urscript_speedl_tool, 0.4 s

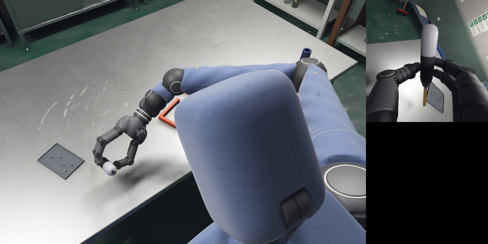R -252 879 583, -60 40 -69, -66 -73 15, 26, tips 0 -25 176, 15 24 177, -15 24 177. Base. Camera 997, 0 76 65, 100 0 0

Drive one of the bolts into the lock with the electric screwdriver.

speedl(in_tool([-0.027, 0.014, 0.148, 0.15, -0.05, -0.41]), a=5)
rq_move(235)
set_thumb([0.000, 0.000, 0.000])
set_index([0.000, 0.000, 0.000])
set_middle([0.000, 0.000, 0.000])
set_base([0.000, 0.000, 0.000])
